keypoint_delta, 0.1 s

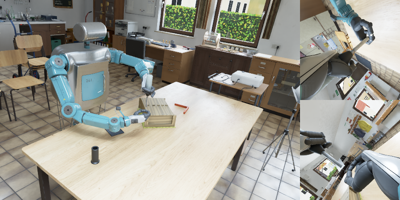R 39 624 1244, 47 -18 86, 88 -3 -48, 0, tips 18 39 106, 19 52 108, 7 44 66. L 88 490 1209, 84 29 -46, 54 -30 78, 0, tips 37 -65 102, 20 -34 73, 5 -34 72. Base. Camera 841, 4 40 91, 100 -10 0

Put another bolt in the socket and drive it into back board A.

R499500500500495499500496499t500503499i501497498m500501500 L500499500499501501499501501t496495498i502491481m500492482 B500500500
